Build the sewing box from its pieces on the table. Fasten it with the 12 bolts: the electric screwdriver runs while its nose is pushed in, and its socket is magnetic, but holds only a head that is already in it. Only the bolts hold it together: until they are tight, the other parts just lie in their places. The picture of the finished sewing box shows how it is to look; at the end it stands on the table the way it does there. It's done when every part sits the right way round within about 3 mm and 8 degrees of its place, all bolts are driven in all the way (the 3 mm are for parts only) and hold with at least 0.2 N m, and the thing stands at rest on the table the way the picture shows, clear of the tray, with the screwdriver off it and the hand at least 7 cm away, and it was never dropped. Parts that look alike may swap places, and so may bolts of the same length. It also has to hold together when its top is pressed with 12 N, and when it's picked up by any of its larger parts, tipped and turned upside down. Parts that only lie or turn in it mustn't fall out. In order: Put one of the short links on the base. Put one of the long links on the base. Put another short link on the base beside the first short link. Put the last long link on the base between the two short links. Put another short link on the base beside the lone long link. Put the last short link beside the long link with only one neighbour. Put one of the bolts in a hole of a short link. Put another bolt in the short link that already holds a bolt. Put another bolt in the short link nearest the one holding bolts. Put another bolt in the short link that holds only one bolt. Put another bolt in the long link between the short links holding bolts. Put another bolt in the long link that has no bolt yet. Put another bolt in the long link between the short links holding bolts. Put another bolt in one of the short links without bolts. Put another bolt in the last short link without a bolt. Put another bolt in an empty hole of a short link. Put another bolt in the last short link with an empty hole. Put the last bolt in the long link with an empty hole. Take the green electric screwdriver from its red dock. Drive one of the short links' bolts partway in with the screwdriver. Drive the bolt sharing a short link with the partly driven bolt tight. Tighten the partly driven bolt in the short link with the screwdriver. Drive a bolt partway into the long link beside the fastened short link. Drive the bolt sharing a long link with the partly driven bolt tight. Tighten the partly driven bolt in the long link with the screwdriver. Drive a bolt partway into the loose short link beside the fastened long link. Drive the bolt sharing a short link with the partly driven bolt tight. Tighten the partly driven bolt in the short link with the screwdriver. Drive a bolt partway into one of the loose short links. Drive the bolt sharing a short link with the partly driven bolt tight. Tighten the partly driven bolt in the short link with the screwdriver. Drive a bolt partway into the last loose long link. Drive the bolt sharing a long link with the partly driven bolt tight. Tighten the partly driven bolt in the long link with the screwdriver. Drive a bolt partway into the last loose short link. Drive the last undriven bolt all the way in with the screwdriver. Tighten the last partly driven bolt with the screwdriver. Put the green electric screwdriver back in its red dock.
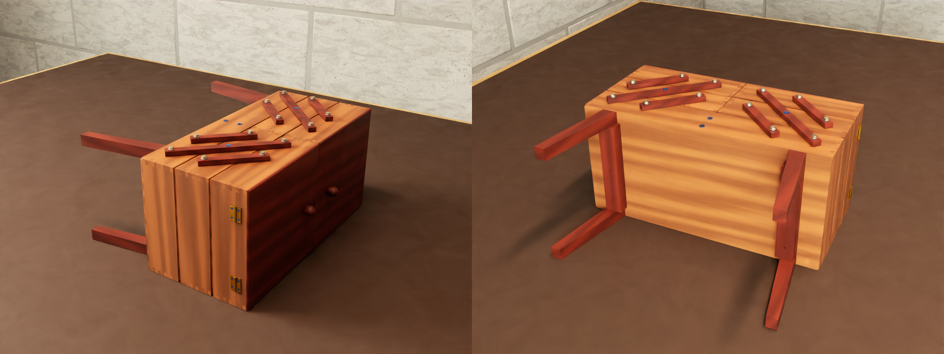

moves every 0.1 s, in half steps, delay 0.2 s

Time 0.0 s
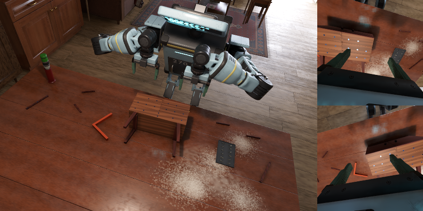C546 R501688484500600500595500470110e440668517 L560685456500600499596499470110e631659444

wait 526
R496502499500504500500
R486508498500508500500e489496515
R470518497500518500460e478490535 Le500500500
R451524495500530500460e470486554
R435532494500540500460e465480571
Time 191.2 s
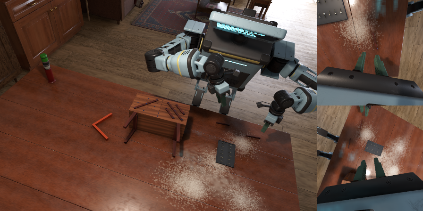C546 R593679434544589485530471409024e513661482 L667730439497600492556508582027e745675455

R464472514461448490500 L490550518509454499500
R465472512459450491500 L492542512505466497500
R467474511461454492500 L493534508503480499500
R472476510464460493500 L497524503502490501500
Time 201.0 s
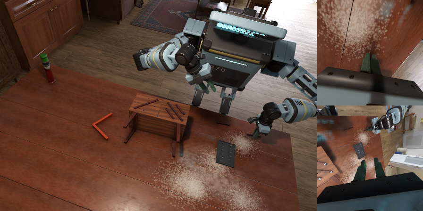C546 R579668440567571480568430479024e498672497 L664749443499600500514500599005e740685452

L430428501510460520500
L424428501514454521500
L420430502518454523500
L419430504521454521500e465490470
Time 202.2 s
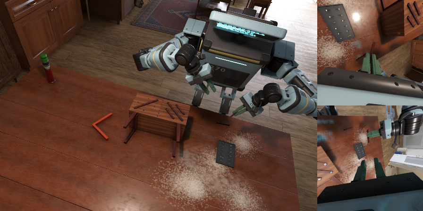C546 R579668439567571480568430479024e498673497 L617704443451586515439454564005e718679436

R535534490 L437436501529470513500
R537536489 L451452501524476512500
R530532491 L466468500517484507500
R523524493 L482482498509492505500
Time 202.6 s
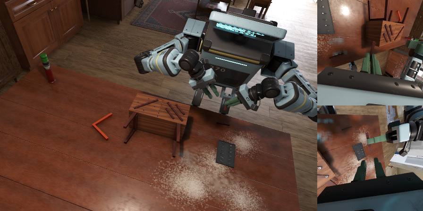C546 R585674437567571480568430479024e500676495 L602689443437575520432435532005e708676431

R516516495 L492492499
R509510499
L500502500500500500500
R500502500
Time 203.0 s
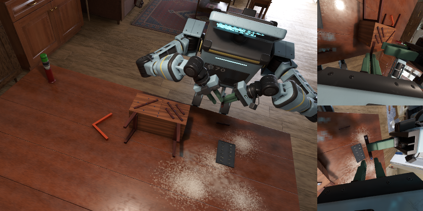C546 R590680436567571480568430479024e503679492 L597684443433571520432430521005e705675430

R500500500
hold
hold
hold
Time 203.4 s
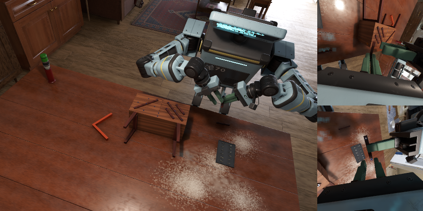C546 R590680436567571480568430479024e503679492 L597685443433571520432430521005e705676430

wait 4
R503502499
R505504497
R509508497
R516510497e506498495
R518512495500498500500
R514512496
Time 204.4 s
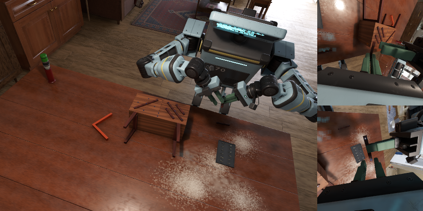C546 R592681435567571480568430479024e503679492 L597685443433571520432430521005e705676430

R509512497
R507506498
R504504499
hold
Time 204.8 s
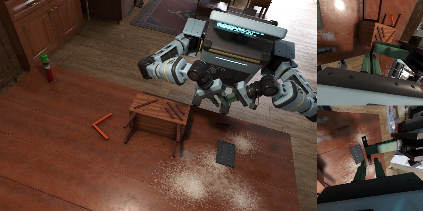C546 R595684435568571480568430479024e505680490 L597685443433571520432430521005e705675431

hold
R498500499500500500476
hold
hold
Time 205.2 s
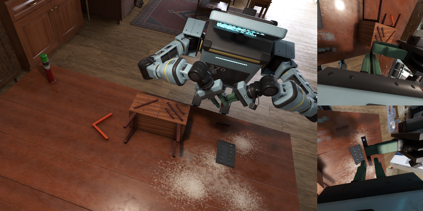C546 R595684434568571480568430479024e505680490 L597685443433571520432430521005e705675431

hold
hold
hold
R500500500
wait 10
L500500500500500500519
hold
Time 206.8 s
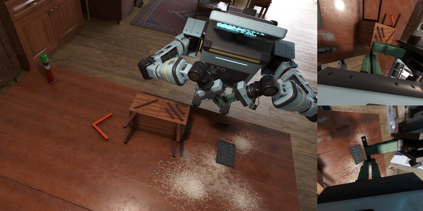C546 R595684434568571480568430479009e505680490 L597685443433571520432430521005e705675431

hold
hold
L503496499
L504492499
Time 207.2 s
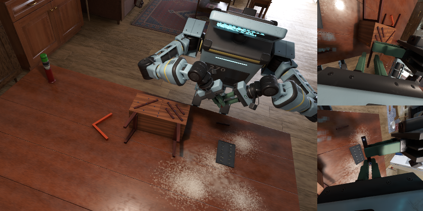C546 R595684434568571480568430479009e505680490 L597685443433571520432430521024e705675431

R493502502501502503500 L511486497
R479506506503504503500 L521478494
R461508511506506506500 L531468489
R445512514512508510500 L538458487
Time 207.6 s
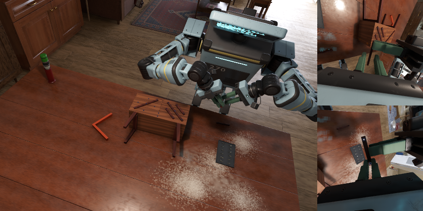C546 R594684435567572480569431478009e505680490 L599682443433571521432430521024e706675431

R427514519515510513500 L542450486
R414518525516514516500 L544446487
R407522527518516516500 L542446486
R404524526518516516500 L535450488
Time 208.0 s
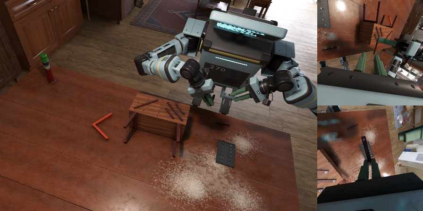C546 R580687438559578482572438467009e500678496 L607673440432571520432430521024e711671432

R402524524517516518500 L528460490
R404520526515516517500e470482549 L517472493
R406518527515518517500 L509484497
R405520529515518519500
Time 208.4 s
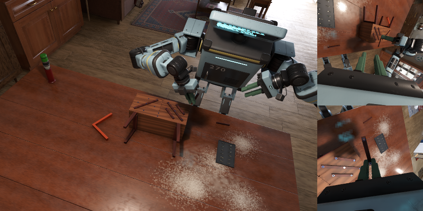C546 R559692444547587486573452451009e492676507 L614663437433571520432430521024e715666434

R405522529515518519500
R406522527513518519500
R406522527513518519500
R406520527513518519500
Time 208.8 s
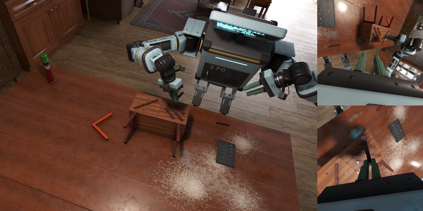C546 R538697450533594490571468437009e486674518 L615662437433571520432430521024e716665434

R404520526511520518500
R406522527510520520500e489488543
R405522529510520520500
R405520529509520519500
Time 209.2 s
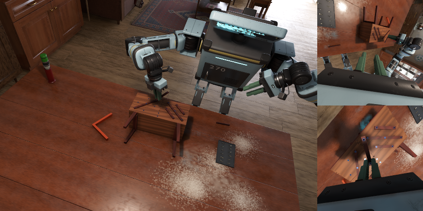C546 R518701456519598495564483425009e483672527 L615662437433571520432430521024e716665434

R416526528507518519500
R432530522505514516500
R451534514505510512500 L500498500
R473534506502506507500
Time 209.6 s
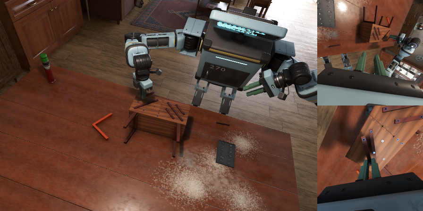C546 R498707462504600499554497416009e481671535 L615662437433571520432430521024e716665434

R489528503501504504500
R497520501
R500512500
hold
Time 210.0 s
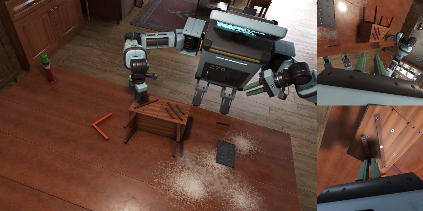C546 R493713463500600501551501414009e481672538 L615662437433571520432430521024e716665434

hold
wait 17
R503502499
R506504495
R508506494
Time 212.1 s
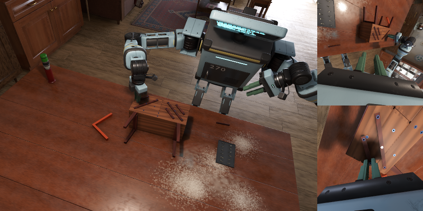C546 R493714463500600501551501414009e481672538 L615662437433571520432430521024e716665434

R508508496500502500500
R505508497
hold
R500502500
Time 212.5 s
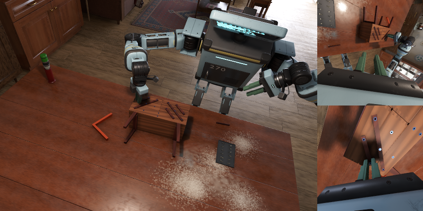C546 R495716462500600501550501413009e481673537 L615662437433571520432430521024e716665434

hold
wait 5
R500500500500500500514
R500500500500500500509
hold
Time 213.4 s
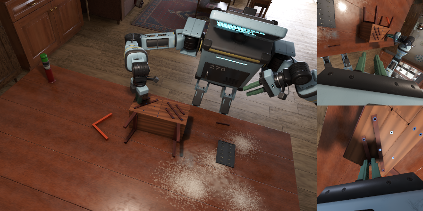C546 R495716462500600501550501413009e481673537 L615662437433571520432430521024e716665434

hold
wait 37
R498498499 L499504502498500499500
R498494499 L501512504494504498500
R502484501 L503526509489510494505
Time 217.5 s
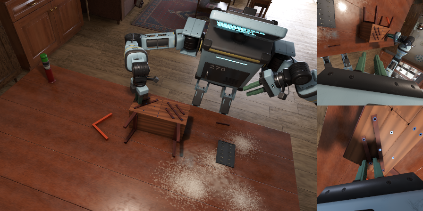C546 R495716462500600501550501413018e481673537 L615662437433571520432430521024e716665434

R506472500501498498500 L506544514482518492500
R514462496497494495506 L507562519476524490497
R528454492497490491500 L509580524471532487500
R546450487496486486500 L512592529468536483500
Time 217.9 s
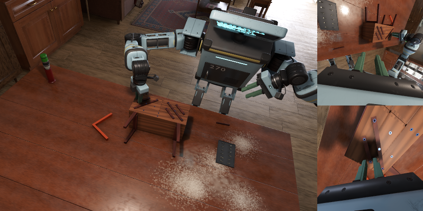C546 R495713462500600501550501414018e481673537 L616667439437575519432434532029e716666434

R565450479493482481500 L511596531468540483500
R581454475490478478500e505490470 L511596531468542483500
R590456474488478477500 L512596529470542482500
R592458475488478479500 L512594529473542481500
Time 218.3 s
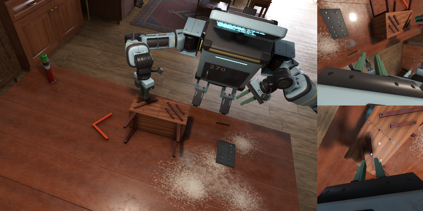C546 R505702459510599497559492419024e482671533 L618686445450585515438453563026e715672434

R593460477488478479500 L512596529475544479500e477522493
R593460477486478477500e510500463 L511594531477546480500
R590460474486478479500 L513592531479546479500
R588458473485480481500 L513588531481546479500
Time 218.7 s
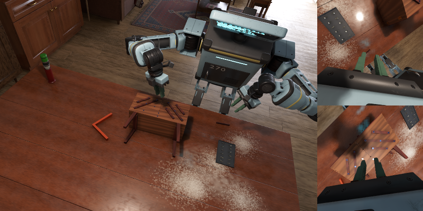C546 R525693454527596492569475432024e484670525 L620707451468594510459476588026e711677433

R592460475484480478500 L512586527484546478500
R592458475482480477500 L511584525486544479500
R591456477481480479500 L512580523489538482500e466524500
R591454477481482481500 L513572519492532485500
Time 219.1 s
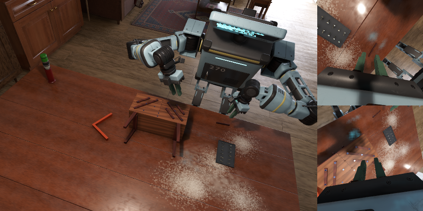C546 R545684448543589487573457447024e487671515 L623727458486599504490494599026e703684431

R593458473481482481500 L508558513495522488500
R586462473481484481500e527500454 L504544508498514493500
R572466477484486484500 L501526504499506497500
R554470483487490488500 L499512502
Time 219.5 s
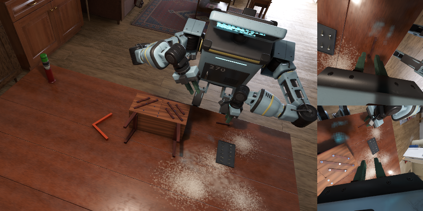C546 R565674443558580482572440465024e492671505 L625743462499600500514500599026e697690432

R537478491490492491500
R520490496493496496500 L498502499
R509496499
L500500500
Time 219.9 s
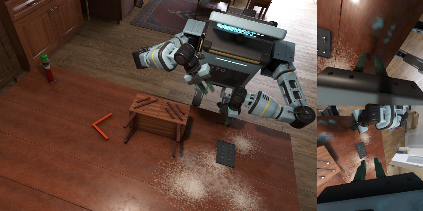C546 R578668439566572480568431478024e497671498 L625746463500600499517501599026e696692432

hold
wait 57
L500502500
L497508503
L492516504
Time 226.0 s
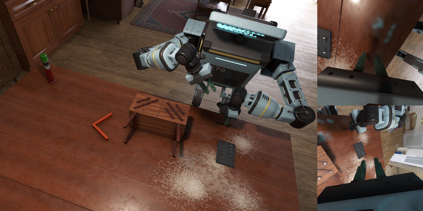C546 R579667439567571479568430479024e497671497 L625746462500600499517501599026e696692432

L492524506
L492530504
L495524503
L499514502
